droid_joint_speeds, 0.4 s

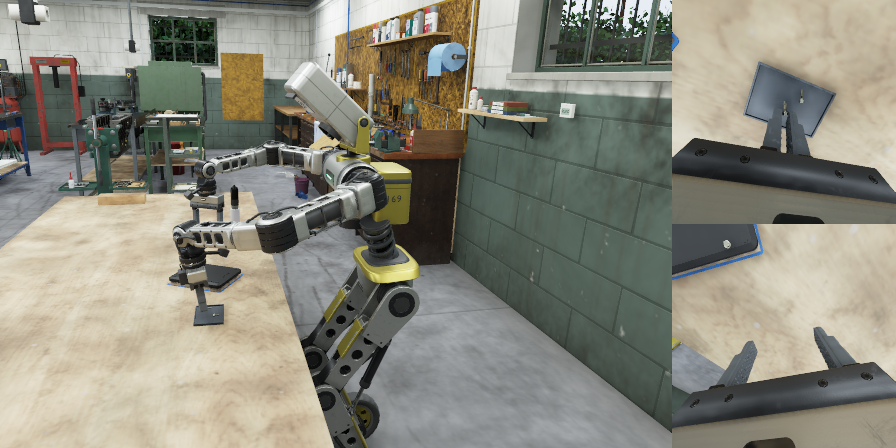R joints 92 54 -98 88 91 -84 -28, 490 -309 872, -1 -1 -100, 88 -47 0, 80. L joints 77 33 -91 77 87 -85 -127, 490 177 791, -13 -2 -99, -15 99 0, 8. Torso joints 354. Base. Camera 400 1490 1395, -20 -94 -28, -98 20 2

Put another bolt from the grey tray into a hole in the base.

[0.00, 0.00, 0.00, 0.00, 0.00, 0.00, 0.00, 0.27, 0.25, -0.18, -0.22, 0.70, -0.66, -0.12, 0.47, 1.00, 0.000, 0.000, 0.000, 0.000]
